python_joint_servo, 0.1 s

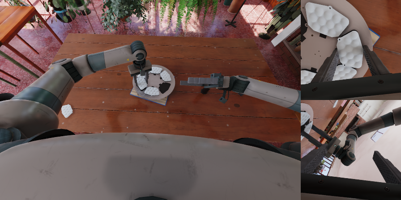R joints 47 70 -80 116 -4 45 120, 432 -159 270, 0 100 1, -50 0 87, 120. L joints 60 25 -76 104 -117 97 98, 547 84 85, 0 2 -100, -42 91 2, 64. Torso joints 762. Base. Camera 117 1 705, 43 2 -90, 5 -100 0
right.servo_j([0.827, 1.226, -1.395, 2.021, -0.075, 0.780, 2.089])
right.gripper.move(0.120)
left.servo_j([1.045, 0.444, -1.326, 1.812, -2.034, 1.700, 1.713])
left.gripper.move(0.064)
torso.move(0.762)
base.move(0.000, 0.000, 0.000)

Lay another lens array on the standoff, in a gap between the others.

left.servo_j([1.042, 0.444, -1.330, 1.812, -2.042, 1.695, 1.714])
left.gripper.move(0.054)
